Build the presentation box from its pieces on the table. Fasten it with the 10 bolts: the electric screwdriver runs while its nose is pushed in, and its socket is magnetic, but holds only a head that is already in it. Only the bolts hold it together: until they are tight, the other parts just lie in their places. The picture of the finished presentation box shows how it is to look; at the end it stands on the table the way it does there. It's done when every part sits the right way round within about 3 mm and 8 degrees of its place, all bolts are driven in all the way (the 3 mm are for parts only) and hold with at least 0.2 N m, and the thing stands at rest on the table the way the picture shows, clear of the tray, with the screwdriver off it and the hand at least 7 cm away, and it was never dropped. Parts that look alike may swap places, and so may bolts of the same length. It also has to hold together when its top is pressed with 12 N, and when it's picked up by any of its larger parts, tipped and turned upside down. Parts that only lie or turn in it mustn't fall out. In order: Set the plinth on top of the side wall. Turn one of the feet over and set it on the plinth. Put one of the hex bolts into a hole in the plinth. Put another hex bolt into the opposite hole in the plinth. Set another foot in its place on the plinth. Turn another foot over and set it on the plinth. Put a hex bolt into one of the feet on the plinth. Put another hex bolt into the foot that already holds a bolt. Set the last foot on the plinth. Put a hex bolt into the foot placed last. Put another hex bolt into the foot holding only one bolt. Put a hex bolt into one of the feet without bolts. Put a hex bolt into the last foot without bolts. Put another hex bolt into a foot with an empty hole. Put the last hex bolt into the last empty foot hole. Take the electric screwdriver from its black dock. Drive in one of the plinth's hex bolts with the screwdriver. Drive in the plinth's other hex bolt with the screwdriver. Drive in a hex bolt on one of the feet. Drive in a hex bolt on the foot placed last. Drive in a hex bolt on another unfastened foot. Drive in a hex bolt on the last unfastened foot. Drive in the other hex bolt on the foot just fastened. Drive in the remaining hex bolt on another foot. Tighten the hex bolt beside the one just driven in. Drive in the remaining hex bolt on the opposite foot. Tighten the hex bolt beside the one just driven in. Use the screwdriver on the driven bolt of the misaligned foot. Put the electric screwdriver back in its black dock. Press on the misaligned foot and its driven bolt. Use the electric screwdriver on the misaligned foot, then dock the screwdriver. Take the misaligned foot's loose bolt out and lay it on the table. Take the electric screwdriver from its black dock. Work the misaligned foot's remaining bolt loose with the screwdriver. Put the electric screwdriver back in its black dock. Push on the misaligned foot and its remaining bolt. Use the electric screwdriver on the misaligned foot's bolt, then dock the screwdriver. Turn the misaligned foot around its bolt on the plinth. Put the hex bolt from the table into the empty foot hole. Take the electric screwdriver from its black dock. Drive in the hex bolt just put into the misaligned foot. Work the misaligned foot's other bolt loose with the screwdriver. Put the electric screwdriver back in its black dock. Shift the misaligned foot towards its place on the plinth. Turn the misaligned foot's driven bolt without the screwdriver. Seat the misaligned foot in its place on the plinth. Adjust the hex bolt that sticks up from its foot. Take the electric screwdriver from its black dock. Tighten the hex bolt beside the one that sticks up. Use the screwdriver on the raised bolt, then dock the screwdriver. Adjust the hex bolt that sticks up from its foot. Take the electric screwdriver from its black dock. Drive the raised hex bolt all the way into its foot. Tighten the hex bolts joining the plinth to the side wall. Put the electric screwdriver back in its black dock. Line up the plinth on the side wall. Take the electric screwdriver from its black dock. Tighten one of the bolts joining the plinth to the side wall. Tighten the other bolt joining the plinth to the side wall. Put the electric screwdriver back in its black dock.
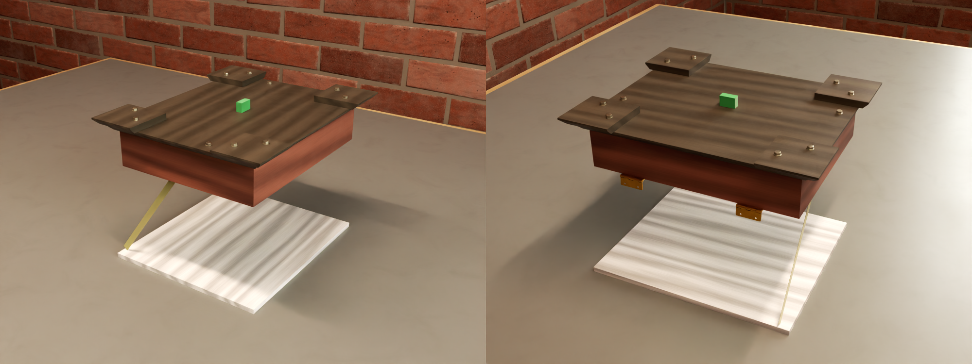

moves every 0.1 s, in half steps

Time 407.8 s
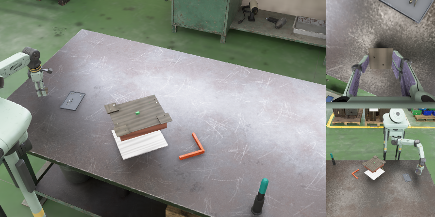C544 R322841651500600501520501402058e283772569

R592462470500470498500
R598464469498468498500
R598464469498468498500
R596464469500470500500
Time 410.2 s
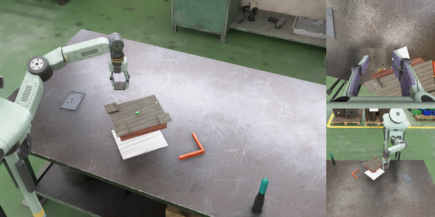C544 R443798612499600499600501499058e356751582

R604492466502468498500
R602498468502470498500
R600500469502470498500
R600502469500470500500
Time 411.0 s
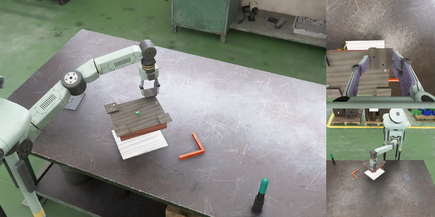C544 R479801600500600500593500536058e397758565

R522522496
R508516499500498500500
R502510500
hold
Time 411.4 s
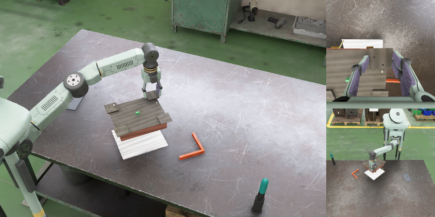C544 R480804599500600500593500538058e399760564

hold
hold
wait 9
R500502500502500500500
R500504500504498497500
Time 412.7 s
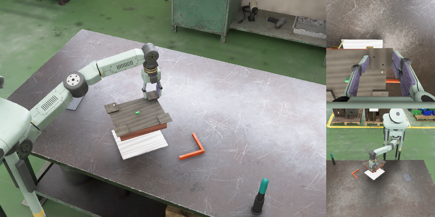C544 R480804599500600500593500538058e399760564

R498506500503498495500
R498508500505498493500
R500510500505498493500
R500510498
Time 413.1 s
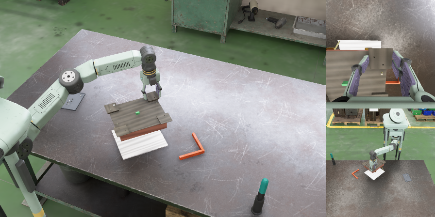C544 R480806599504600504592494539058e393759568

R500506500
R500506500
R500506500
hold
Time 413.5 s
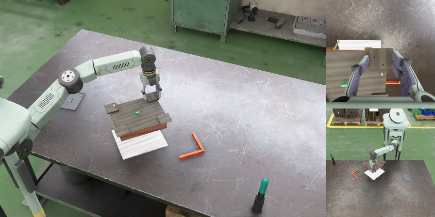C544 R480806599505600504592494539058e392759569

R500506500
hold
hold
hold
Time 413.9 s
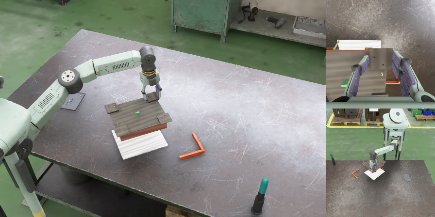C544 R480806599505600504592494539058e392759569

hold
hold
hold
hold
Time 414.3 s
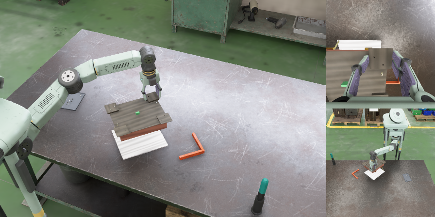C544 R480806599505600504592494539058e392759569

hold
R500504500
hold
R500504502
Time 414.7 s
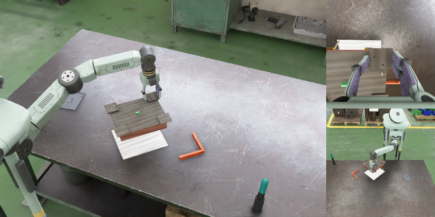C544 R480806599505600504592494539058e392759569

R503504504
R502504502
R504502497
R502504498
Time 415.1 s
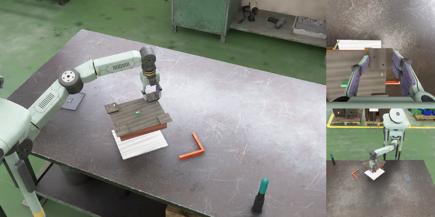C544 R480806599504600504592494539058e393759569

R500504498
R500504498
R497502496
R498504498
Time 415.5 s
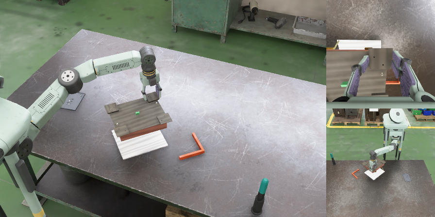C544 R480806599505600504592494539058e392759569

R496504499
hold
R496502501
hold
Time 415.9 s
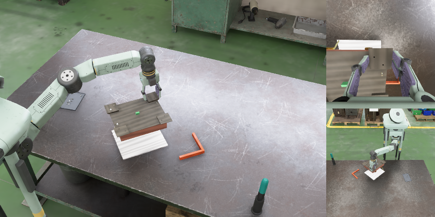C544 R480806599505600504592494539058e391758569

R498502502
R500504502500498500500
hold
R502504502500496500500
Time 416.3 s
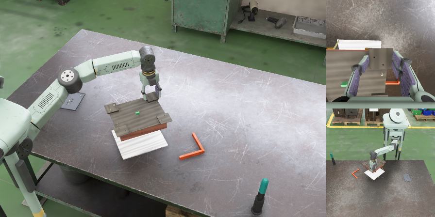C544 R480806599505600504591494540058e392759569

hold
R502502500
R500502500
hold
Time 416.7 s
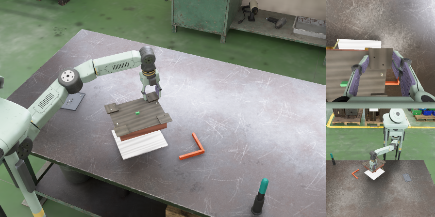C544 R480806600505600504591494541058e392759569

R500504502
hold
hold
hold
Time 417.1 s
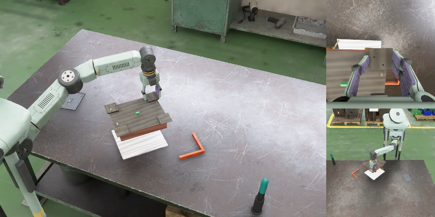C544 R480807600504600504591494541058e392759569

R500504502
R501502504
R503502504
R502502502
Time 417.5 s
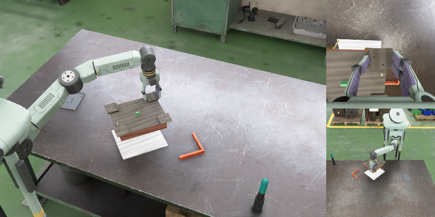C544 R480807600504600504591494541058e392759569

R502504500
hold
R502506500
hold
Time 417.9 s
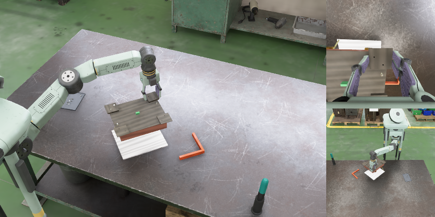C544 R480807600504600504591494541058e392759569

R502504502
R507502503
R502502500
hold
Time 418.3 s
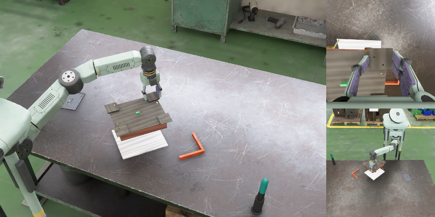C544 R480807600504600504591494541058e393759569

R498504498500502500500
hold
R500504500
R502504502
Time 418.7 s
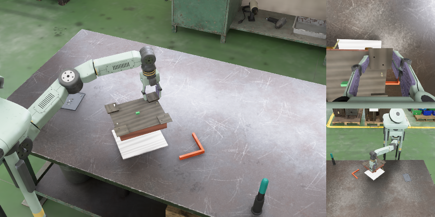C544 R480807599504600504591494540058e392759569

R504502501
R504502499
R504504497
hold
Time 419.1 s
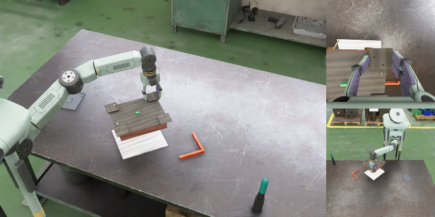C544 R480807599504600504591494540058e393759568

R501504496
R501504494
R503504493
R503504493
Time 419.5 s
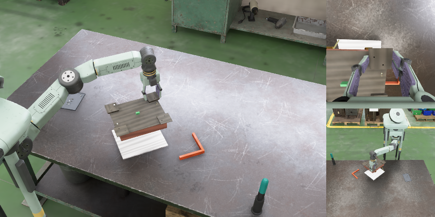C544 R480807599504600505591494540058e393759569

R499504492
hold
R499502494498502500500
R499502496
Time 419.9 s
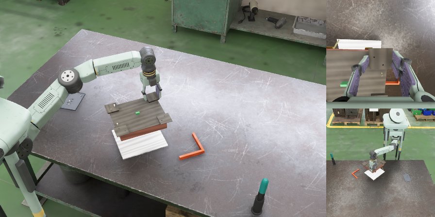C544 R480807599505600505591494540058e392758569

R502502498
R502502500
R502504502500500500500
hold
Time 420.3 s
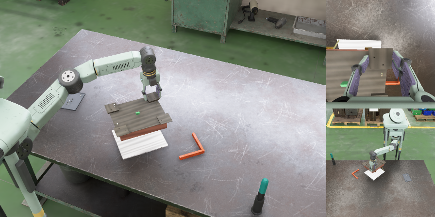C544 R480807599505600504592494540058e392759569

R500504502500498500500
hold
R500502502
R498502502
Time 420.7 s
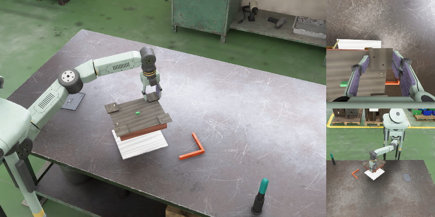C544 R480807599505600505591494540058e392759569

hold
R497504505
hold
R497504505
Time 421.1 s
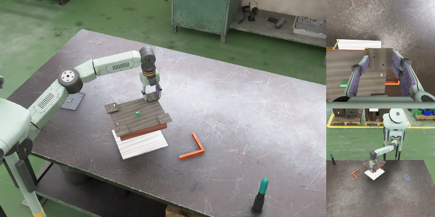C544 R480807600505600504591494540058e392759569

R499504504
R499502506
R499504508
R501504508
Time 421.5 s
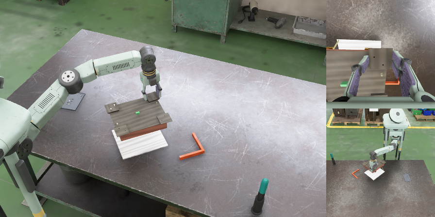C544 R480807600505600504591494540058e392759569

R502504510
hold
R499504506
R498504502
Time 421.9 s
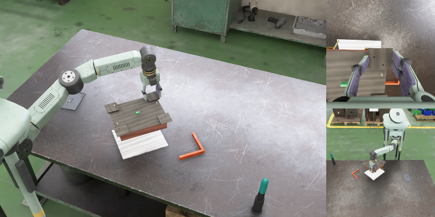C544 R480807600505600504591494540058e393759568

R498504502500498500500
R498504500
R498504500500496500500
R498504498
